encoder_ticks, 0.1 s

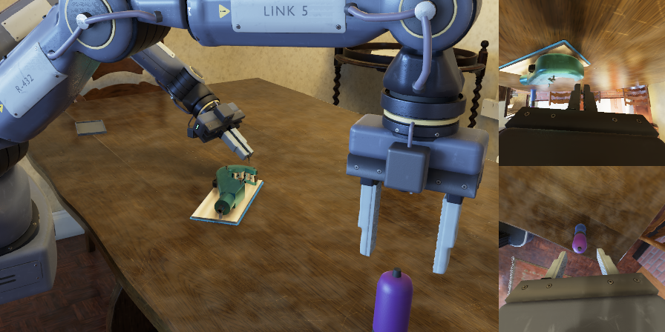R joints 50 37 -8 32 -7 94 -87, 362 -707 240, 0 -1 -100, 50 -86 0, 58. L joints -1 60 4 78 54 37 55, 616 -20 69, 24 -79 -56, 97 22 10, 6. Torso joints 456. Base. Camera -16 -1023 511, 50 78 -37, 84 -54 1
2620,2475,1959,2417,1973,3112,1055,58,2041,2731,2089,2939,2664,2474,2677,6,456,0,0,2048

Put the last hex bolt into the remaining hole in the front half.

2620,2474,1959,2417,1973,3112,1055,58,2043,2732,2104,2950,2674,2446,2646,0,456,0,0,2048
